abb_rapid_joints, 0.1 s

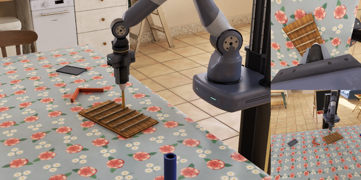R joints 18 37 91 -1 52 61, 479 -142 150, 0 -1 -100, -98 -19 0, 36. Torso joints 499. Base. Camera 1099 1287 773, -39 -83 -40, -90 44 -3
MoveAbsJ [18.4,37.2,90.6,-0.7,52.2,61.3], vmax, fine, tool0;
g_MoveTo 35.6;
Set_torso [499.1];
Set_base [0.0,0.0,0.0];

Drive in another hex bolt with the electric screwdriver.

MoveAbsJ [18.5,38.3,91.5,-0.6,50.2,61.3], vmax, fine, tool0;
g_MoveTo 0.0;
Set_torso [498.1];
Set_base [-0.1,0.1,0.0];
